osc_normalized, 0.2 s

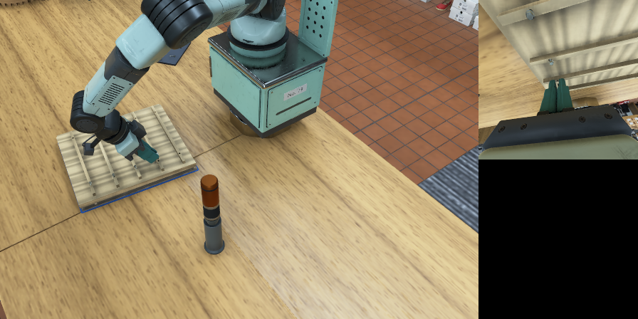R 369 16 65, -51 7 -86, -17 -98 2, 6. Camera 645 818 912, -39 -57 -73, -82 57 -1

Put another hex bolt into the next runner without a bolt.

[0.000, 0.000, -0.032, 0.000, 0.000, 0.000, 1.00]
